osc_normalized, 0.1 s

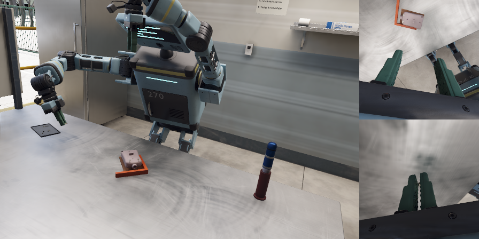R 454 -387 90, -16 35 -92, -97 -25 7, 6. L 477 -10 492, 0 0 -100, -76 -66 0, 53. Base. Camera 1410 498 603, -90 -28 -35, -33 94 10

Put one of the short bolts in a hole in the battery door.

[0.009, 0.090, 0.013, 0.088, -0.056, 0.151, 1.00, 0.000, 0.000, 0.000, 0.000, 0.000, 0.000, 0.04, 0.000, 0.000, 0.000]
